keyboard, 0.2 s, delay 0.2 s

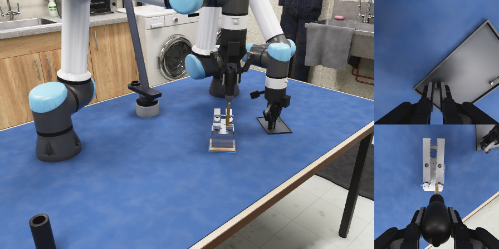R 130 325 1003, -2 100 3, 100 2 -6, 35. L 316 561 1157, 1 100 0, 63 0 78, 10. Camera 592, -1 44 90, 100 1 0

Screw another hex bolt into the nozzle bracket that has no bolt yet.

R> x35 L> d2 f2 s2
